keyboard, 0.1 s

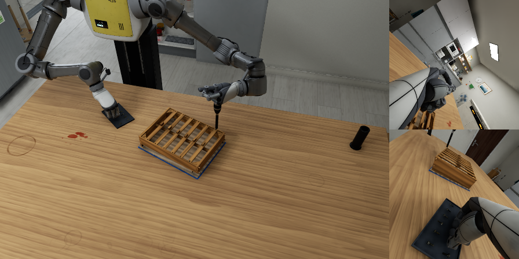R -393 1046 1079, -1 100 8, 65 6 -76, 0, tips 18 41 122, 19 60 124, 7 47 80, -11 44 71. L 18 765 944, -95 -9 29, 29 0 96, 0, tips 25 -82 121, 26 -86 104, 5 -34 65, -13 -34 62. Base. Camera 1816, -1 73 68, 100 1 0

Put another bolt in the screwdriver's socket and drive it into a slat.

R> e1
